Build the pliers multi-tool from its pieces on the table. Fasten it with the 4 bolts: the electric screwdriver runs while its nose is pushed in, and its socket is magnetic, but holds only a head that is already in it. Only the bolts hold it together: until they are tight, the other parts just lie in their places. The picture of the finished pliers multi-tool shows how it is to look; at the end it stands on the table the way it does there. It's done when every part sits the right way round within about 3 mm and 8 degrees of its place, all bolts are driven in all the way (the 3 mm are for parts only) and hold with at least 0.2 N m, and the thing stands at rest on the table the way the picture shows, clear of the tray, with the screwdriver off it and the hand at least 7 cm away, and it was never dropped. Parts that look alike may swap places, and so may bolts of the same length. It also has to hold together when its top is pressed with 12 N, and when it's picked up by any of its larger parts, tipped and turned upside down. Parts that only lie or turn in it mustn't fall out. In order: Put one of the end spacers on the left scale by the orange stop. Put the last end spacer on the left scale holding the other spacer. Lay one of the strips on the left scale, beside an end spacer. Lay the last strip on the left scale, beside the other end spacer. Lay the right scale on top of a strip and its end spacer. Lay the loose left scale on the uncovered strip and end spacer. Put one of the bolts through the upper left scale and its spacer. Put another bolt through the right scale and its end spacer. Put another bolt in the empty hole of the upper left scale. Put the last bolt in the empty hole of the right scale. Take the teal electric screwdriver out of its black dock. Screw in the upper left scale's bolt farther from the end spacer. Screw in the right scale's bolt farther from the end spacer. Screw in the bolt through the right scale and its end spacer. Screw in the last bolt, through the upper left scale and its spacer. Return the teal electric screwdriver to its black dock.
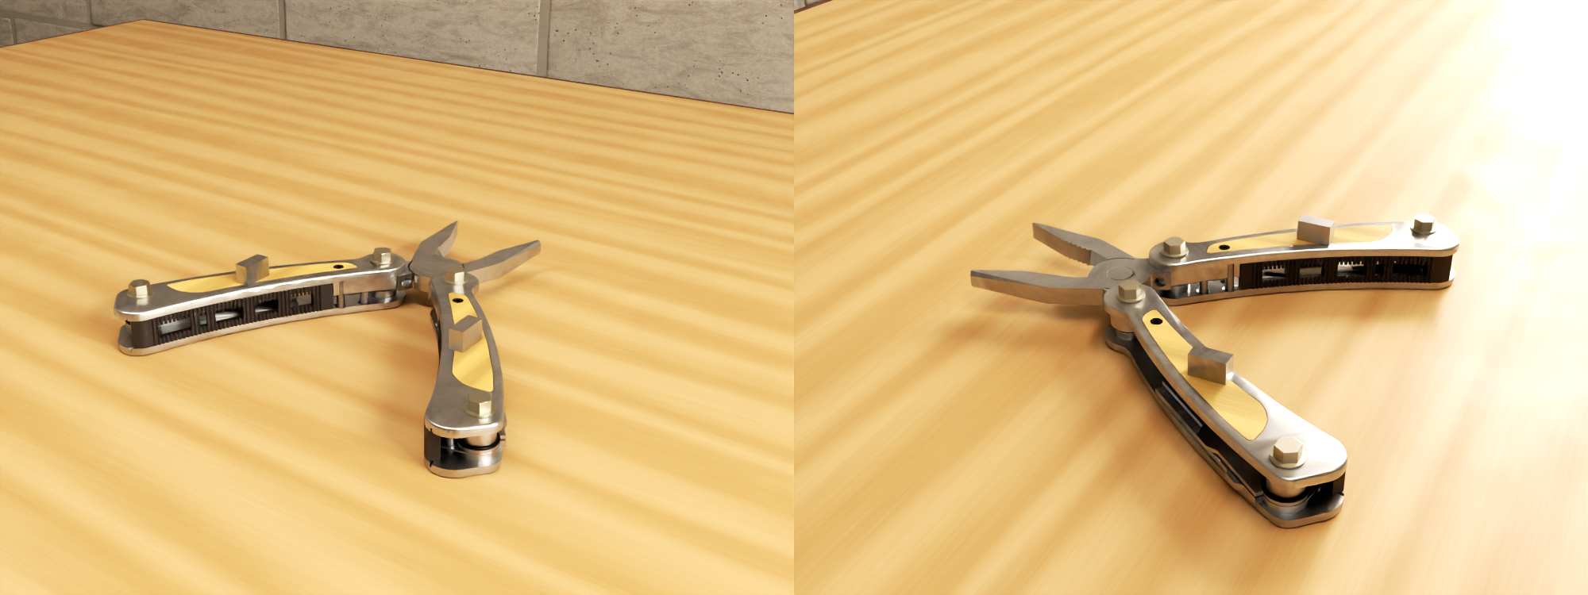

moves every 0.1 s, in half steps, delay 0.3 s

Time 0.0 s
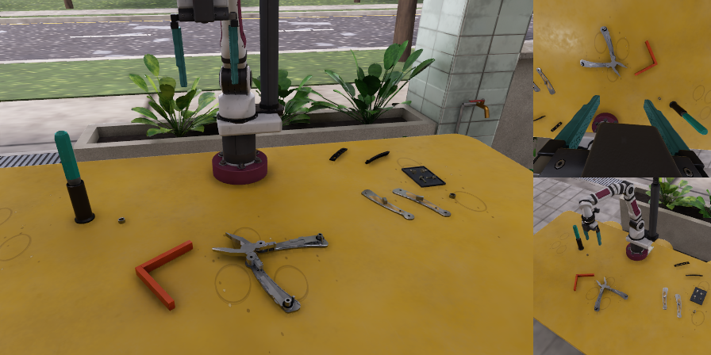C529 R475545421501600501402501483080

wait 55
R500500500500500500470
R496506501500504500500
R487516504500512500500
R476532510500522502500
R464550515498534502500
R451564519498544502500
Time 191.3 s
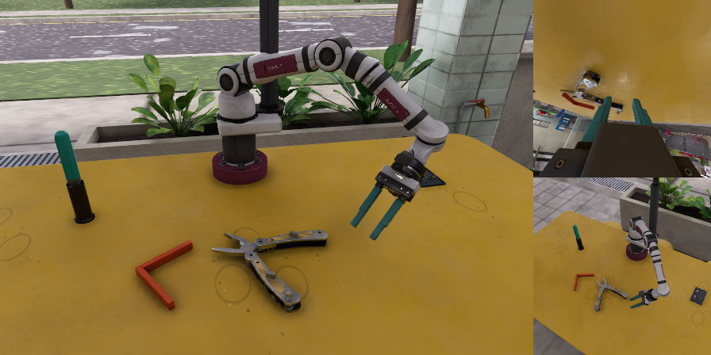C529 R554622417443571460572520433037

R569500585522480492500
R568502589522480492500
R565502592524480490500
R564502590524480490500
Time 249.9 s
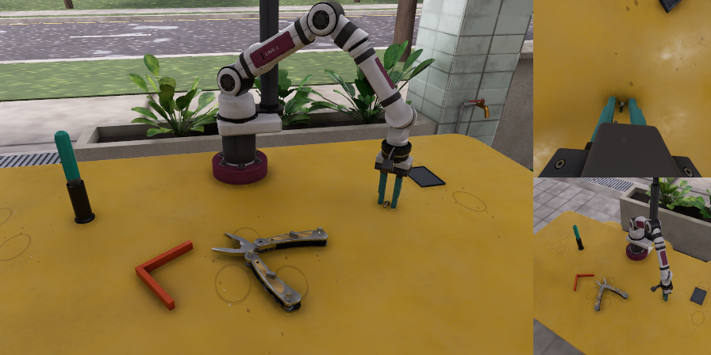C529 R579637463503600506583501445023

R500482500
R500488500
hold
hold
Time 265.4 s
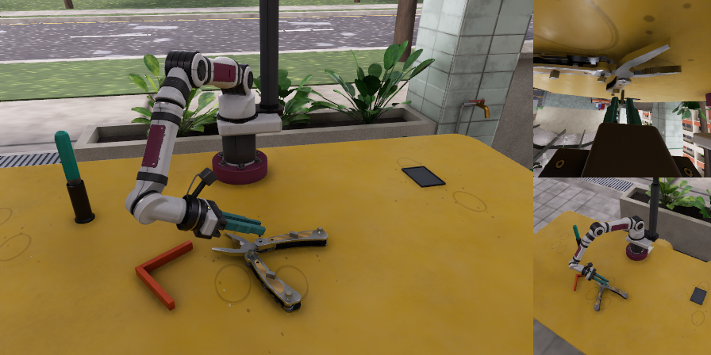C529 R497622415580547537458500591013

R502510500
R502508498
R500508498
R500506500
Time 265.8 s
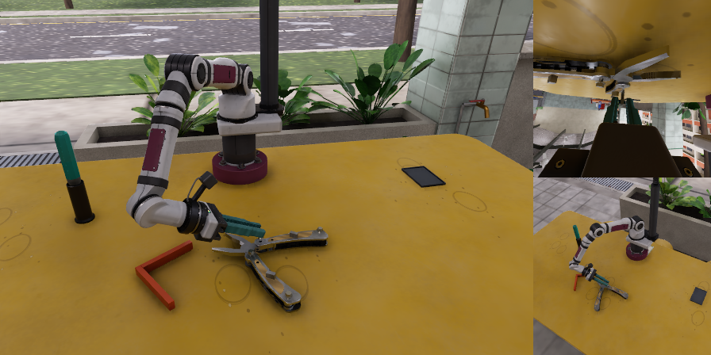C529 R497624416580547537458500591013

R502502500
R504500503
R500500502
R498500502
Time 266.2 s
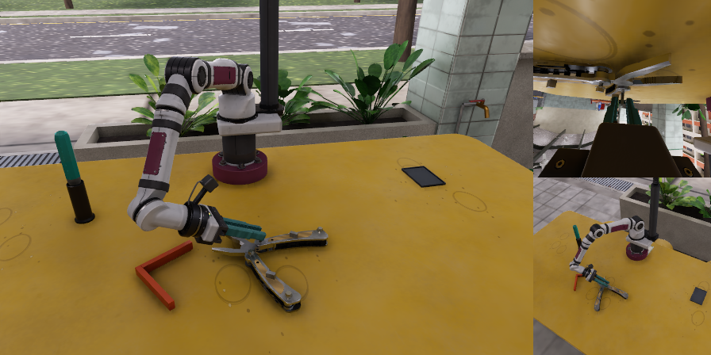C529 R498626415580547537458500591013

R498500500
R498500498
R502500498
R502500500
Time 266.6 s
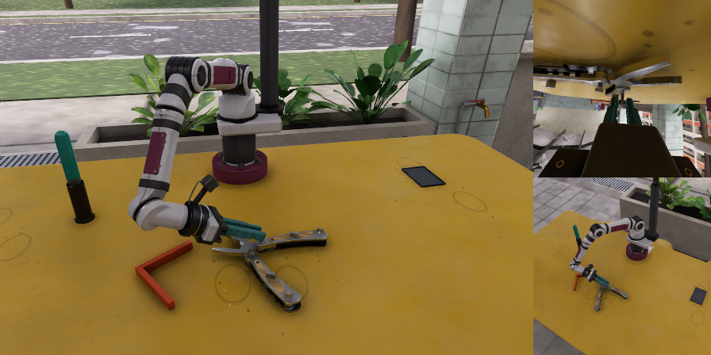C529 R498626416580547537458501591013

R502500502
hold
R500502500
hold
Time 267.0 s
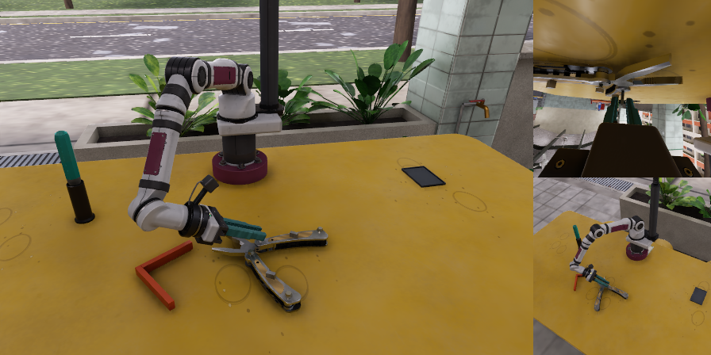C529 R498626415580547537458500591013

R500502498
hold
hold
R500500500
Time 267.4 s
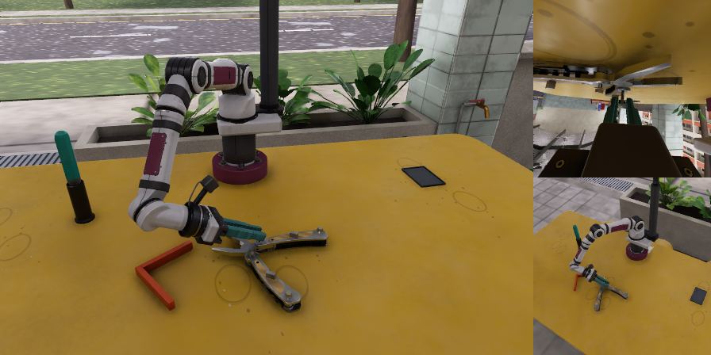C529 R498626415580547537458500591013

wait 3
R500502500
R500506500
R500508500
R500510500
R498508500
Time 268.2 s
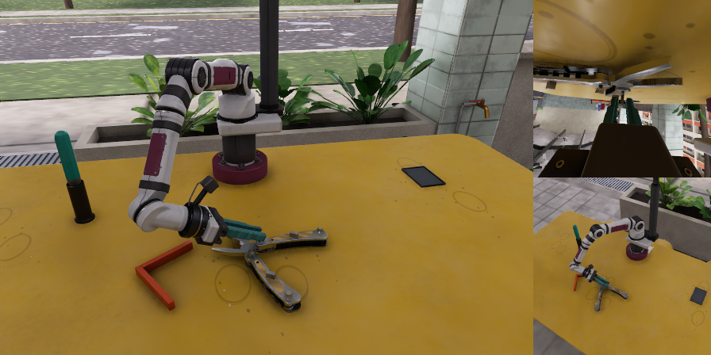C529 R498627415580547537458500591013

R498508500
hold
hold
hold
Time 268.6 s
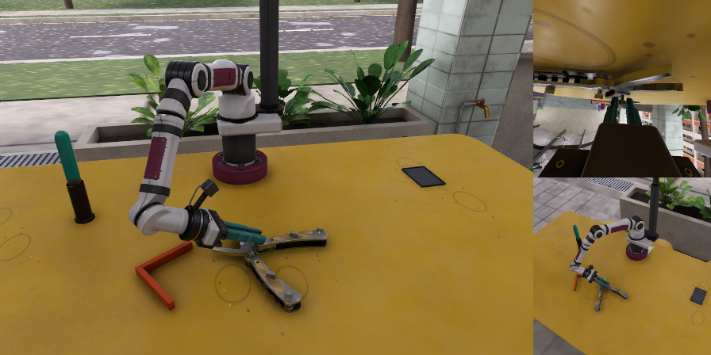C529 R497628415580547537458500591013

hold
hold
R500500500500500500515
R500500500500500500508
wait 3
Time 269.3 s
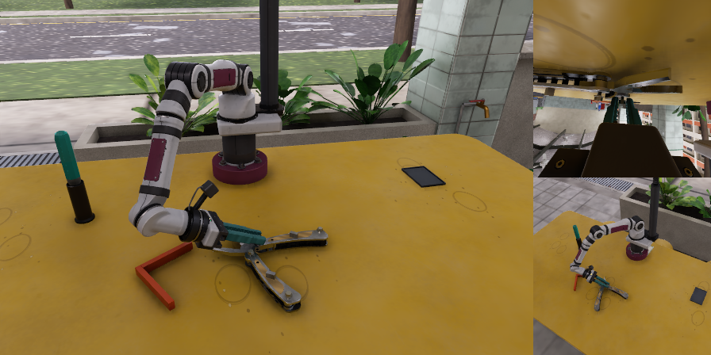C529 R498629415580547537458500591014

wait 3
R500496500
R500484500
R500476500
R500474498
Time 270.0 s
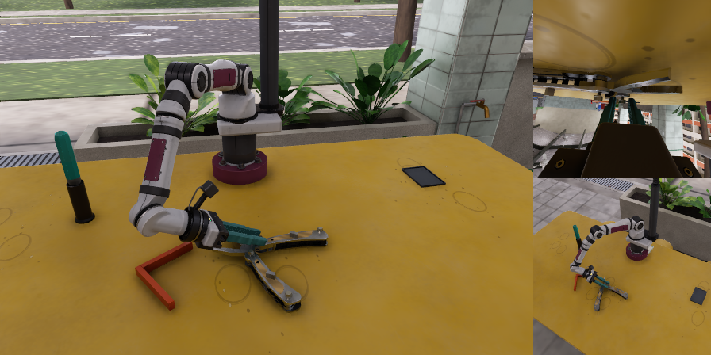C529 R498629415580547537458500591021

R500480498
R502488500
hold
R500500500
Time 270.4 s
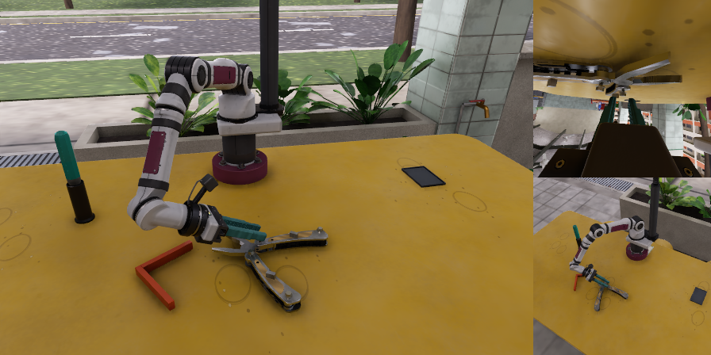C529 R498624415580547537458501591021

hold
hold
hold
hold
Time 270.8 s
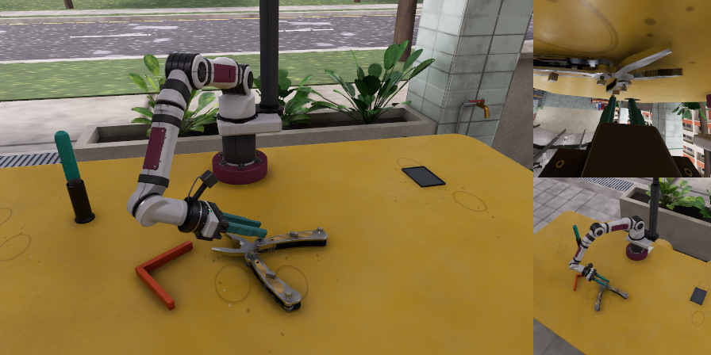C529 R498623415580547537458500591021

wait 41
R496498501502502500538
R487492504501504504500
R472484507500506508500
R452478515499508514500
R431470521500512520500
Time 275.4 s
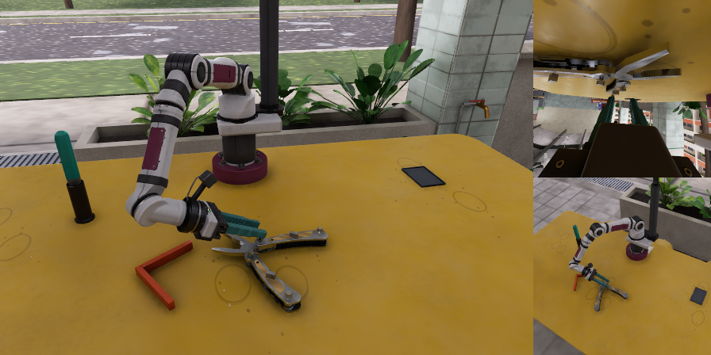C529 R496623416580548536459499591041

R412464523501516525500
R402458524501518529500
R401454526500520531500
R404452524502520531500
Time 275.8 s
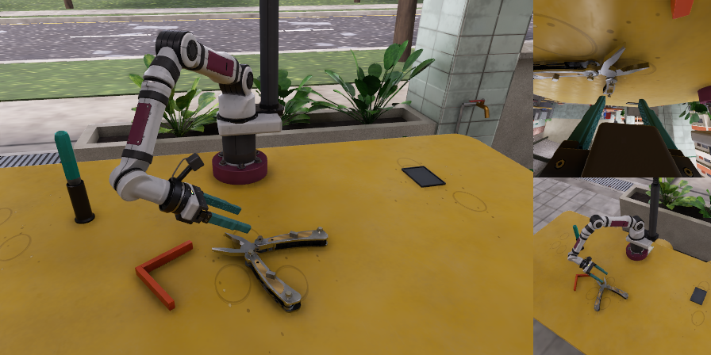C529 R483617419576558528469495595059

R406450520502520531500
R406448520502520533500
R402452524502520533500
R399456527504520533500
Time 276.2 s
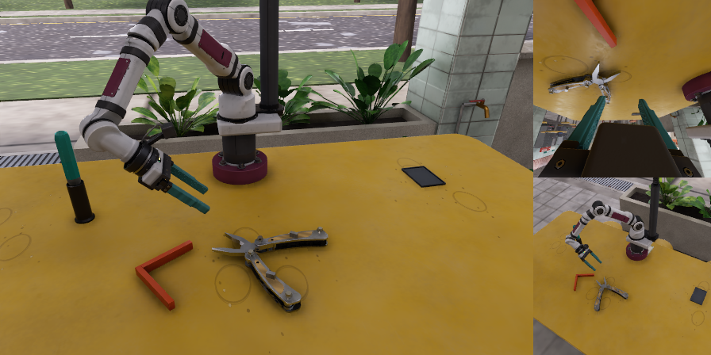C529 R462607424565574517486490598059

R399454527504522533500
R401452526502522533500
R400452523502520531500
R398454523502520531500
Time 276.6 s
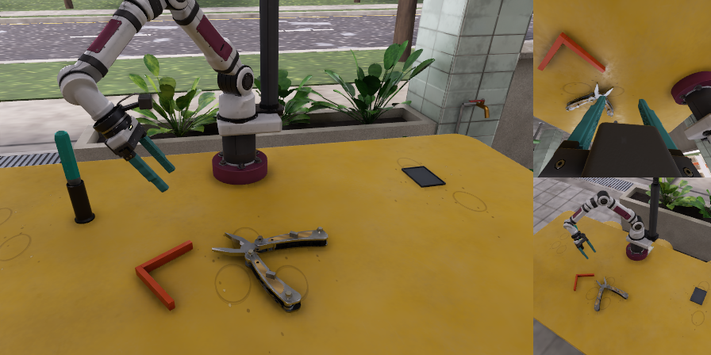C529 R442597429549587509504488599059

R399458525502520531500
R399460529502520531500
R398458531500518531500
R400458531501518529500
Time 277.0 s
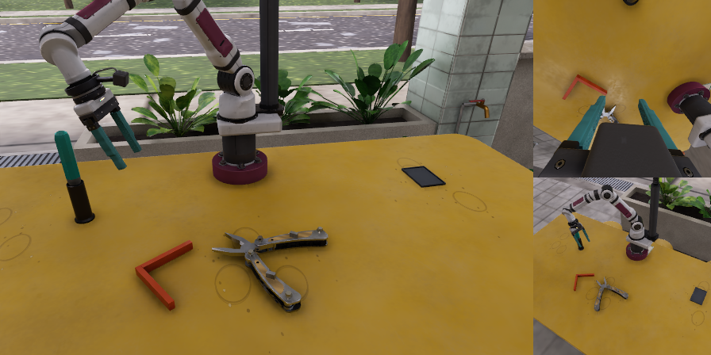C529 R421587435530595503522490597059

R400460533503518527500
R403464536503516527500
R412472532502514523500
R426478524500512518500
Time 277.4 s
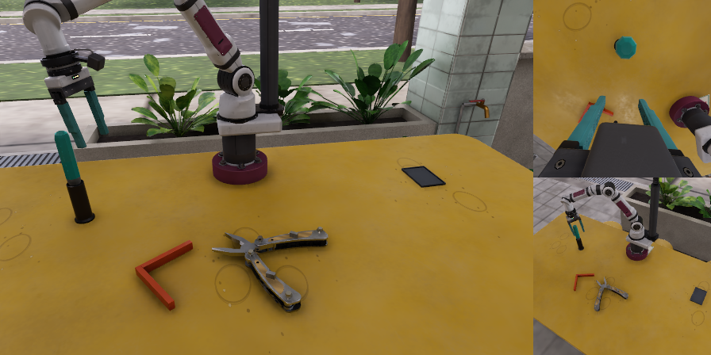C529 R400579441511599501537495593059

R446484516501508515500
R466490510500504510500
R483496505
hold
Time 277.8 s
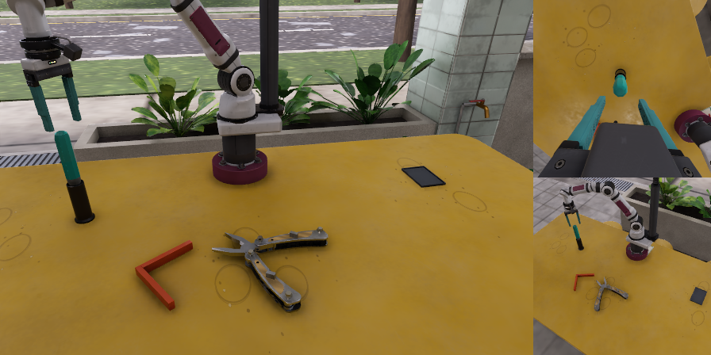C529 R385574447499600501545500589059

hold
hold
hold
hold
hold
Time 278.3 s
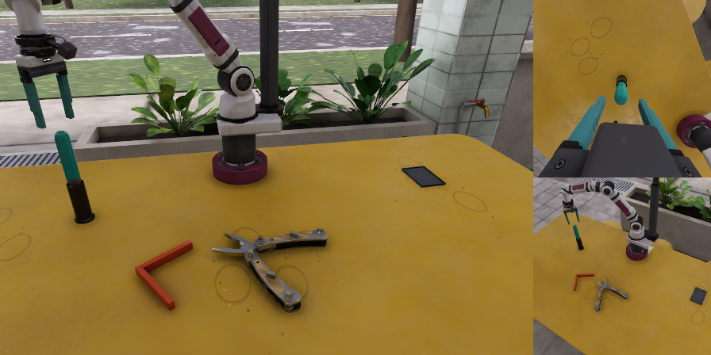C529 R382573447496600501545501589059

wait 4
R500502500500500500484
R500504500500498500500
R500510498500494500500
R500516498500488500500
R503522496500484500500
R505530497500484500500
R505540497500486500500
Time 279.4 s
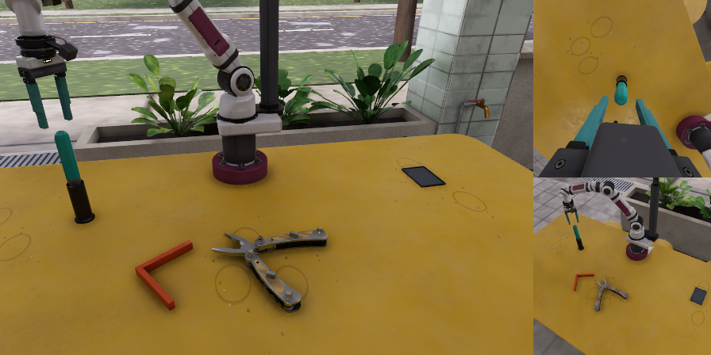C529 R382575447496600501542501591043

R502556498500490500500
R502568500
R500572502
R498566502
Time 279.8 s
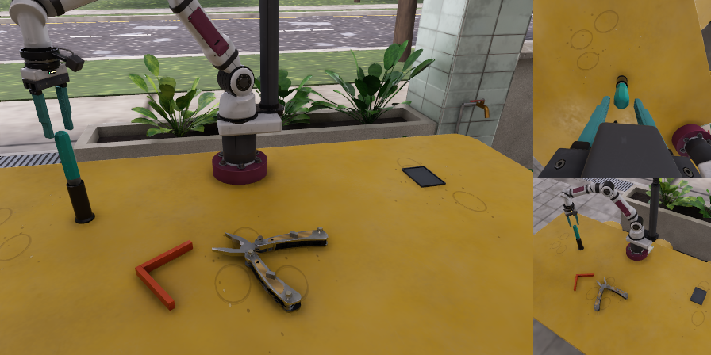C529 R383582447496600500532501595043

R498558502
R498542502
R500526500
R502514500
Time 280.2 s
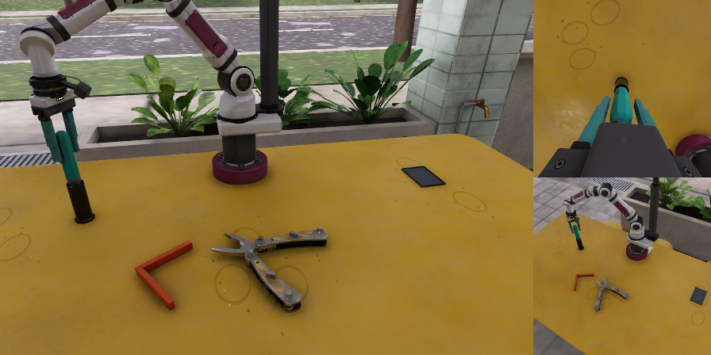C529 R383597447497600501532500595043

hold
hold
R500500500500500500460
R500500500500500500460
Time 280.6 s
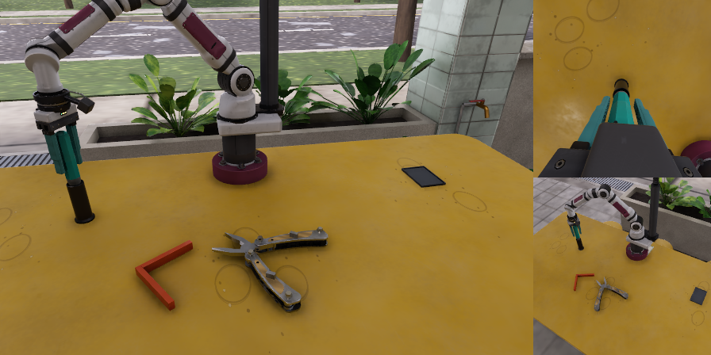C529 R383602447496600500532501595043

R500500500500500500460
hold
hold
hold
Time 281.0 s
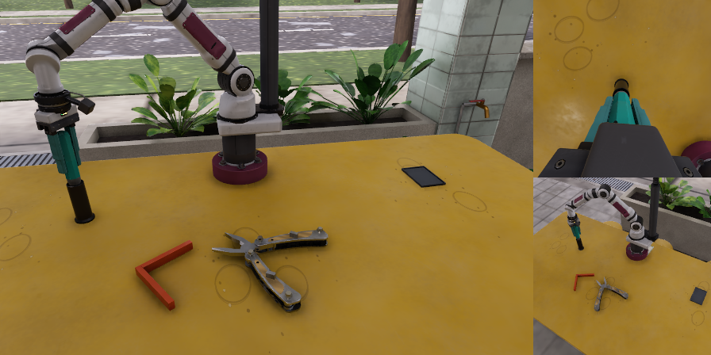C529 R383602447496600500532501595030

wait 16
R502498502
R502494500
R502484500
R500472500
R500456500
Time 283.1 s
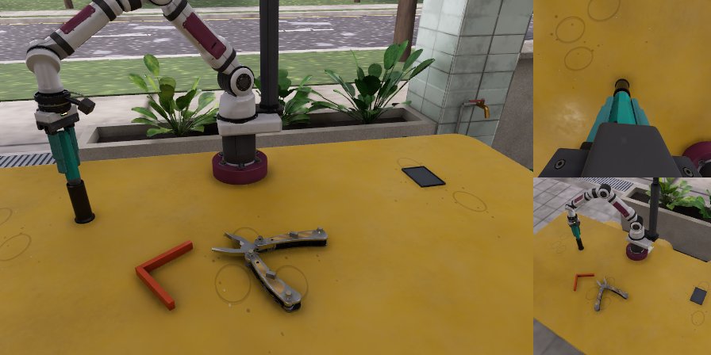C529 R383602447496600500532501595030

R500442500
R500432498
R503422496
R512418492
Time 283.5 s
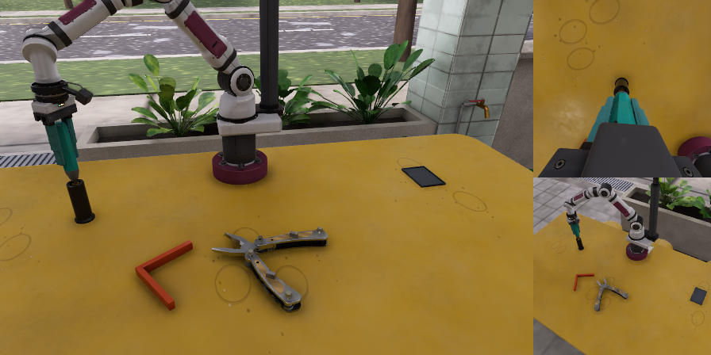C529 R383593447496600500532501595030

R525426487
R545442478
R569462471
R583478469
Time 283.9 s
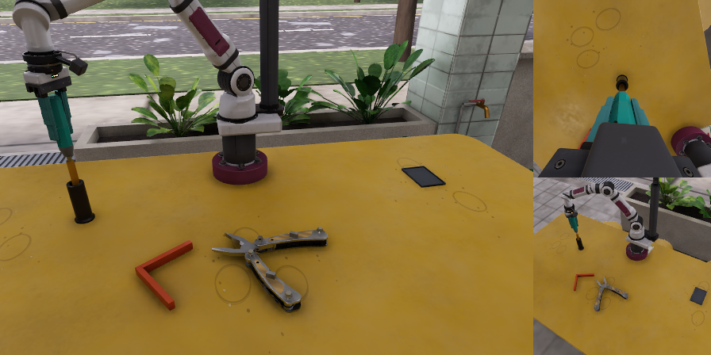C529 R385577445494600501532501595030

R594490465
R601496463
R603500461
R605504463
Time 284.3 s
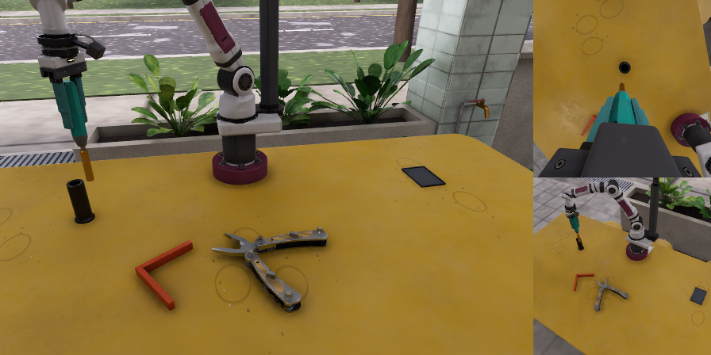C529 R402572439496600500532501595030

R605506465
R605510463
R603512463
R601514461
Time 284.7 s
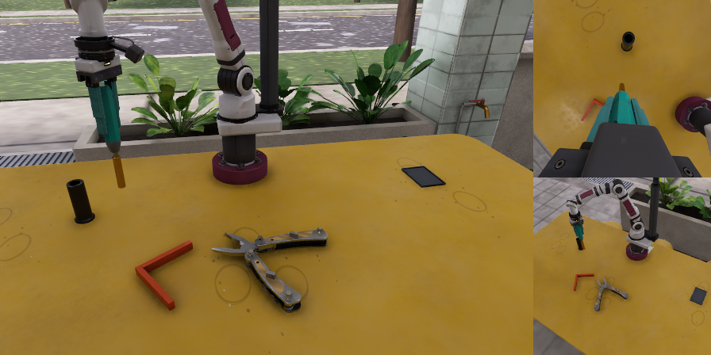C529 R423573431496600501532501595030

R600512458
R598516456
R599522452
R601526454
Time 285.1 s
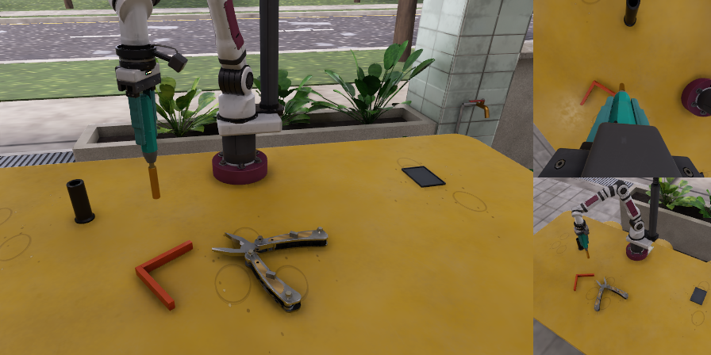C529 R444576423496600501532500595030

R602530459
R601532463
R599534462
R593534463499500496500
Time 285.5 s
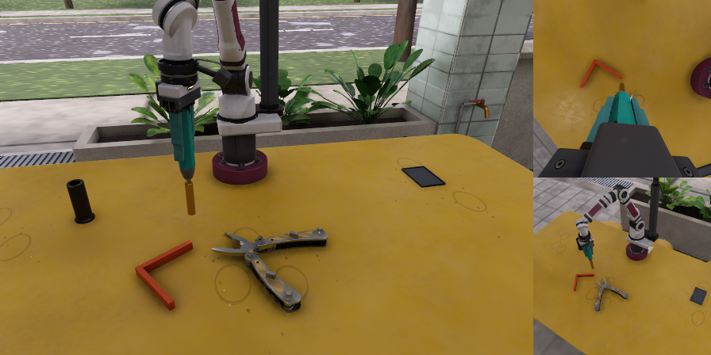C529 R465581414496600501532500595030

R584530467
R567522472
R547516481
R529512489
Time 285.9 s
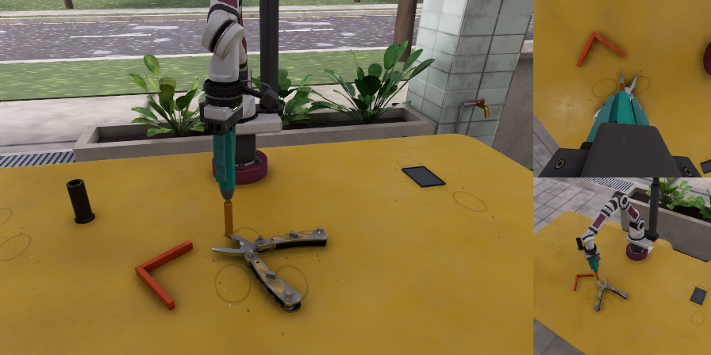C529 R484588407497600502532499595030

R515506495
hold
hold
hold
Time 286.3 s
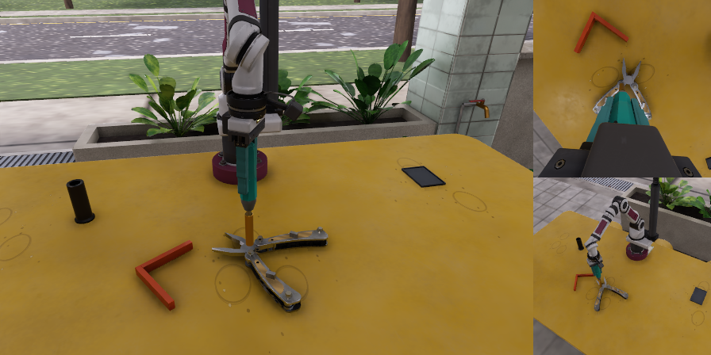C529 R491591404497600501532500595030

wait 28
R500500500
R500504498
R500508498
R499510496
R498510498
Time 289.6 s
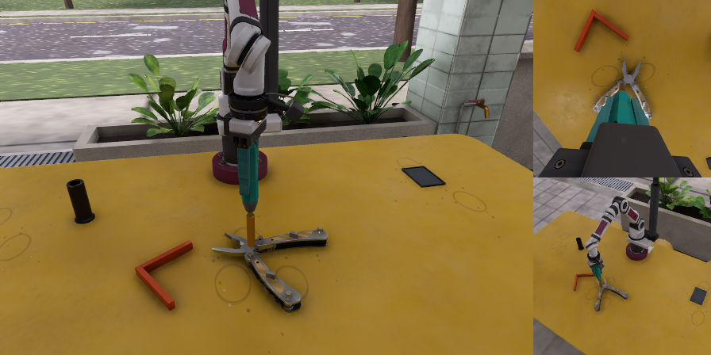C529 R491591404498600501532500595030

R498510500
R500508500
R500506500
hold
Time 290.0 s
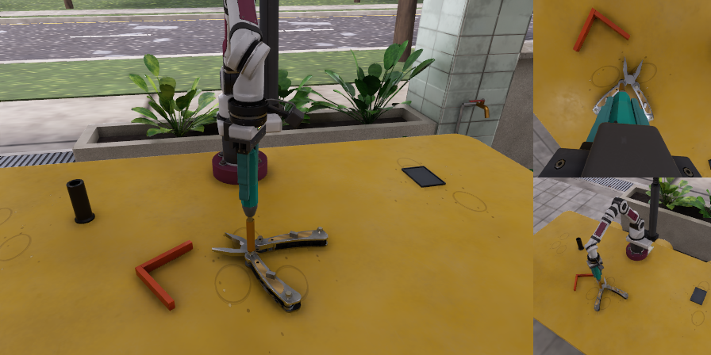C529 R491594403498600501532500595030

R498504500
hold
R500504500
hold
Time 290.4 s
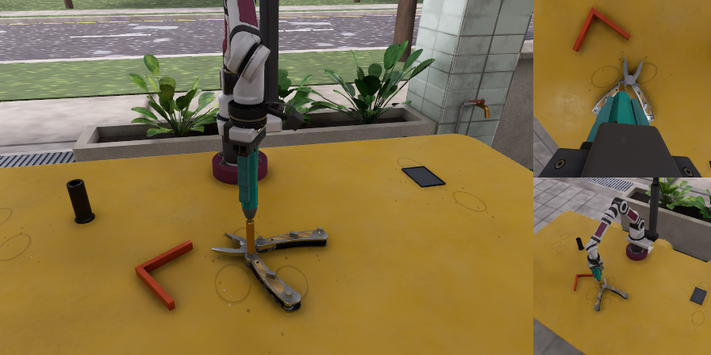C529 R491594403498600501532500595030

hold
R500504500
R500508500
hold
R500508502
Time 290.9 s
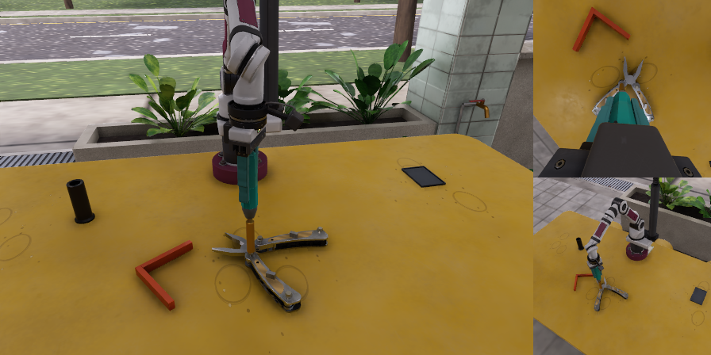C529 R491594403497600501532500595030

R500504500
R500504500
R500506500
R500506500
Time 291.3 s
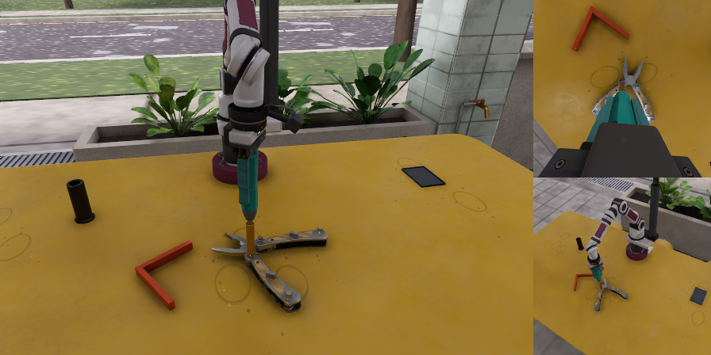C529 R491595403498600501532500595030

R500506500
R500508500
hold
hold
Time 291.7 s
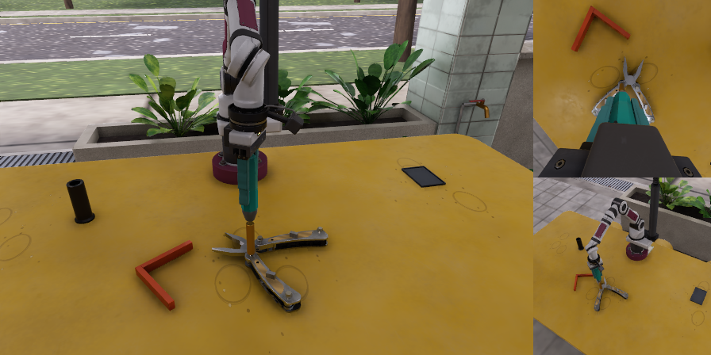C529 R491596403497600501532500595030

R498508500
hold
hold
R500506500
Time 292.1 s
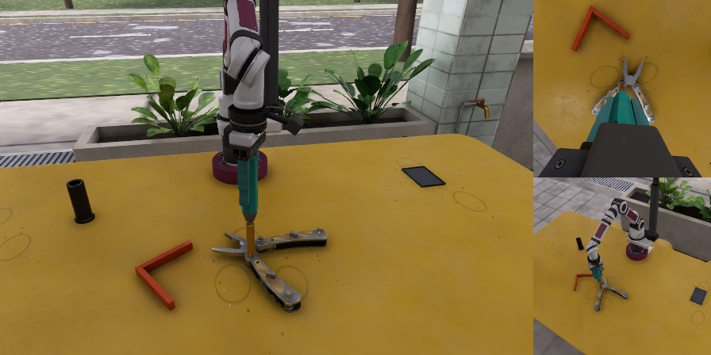C529 R491596403498600501532500595030

R500508500
hold
R500508500
R500508500
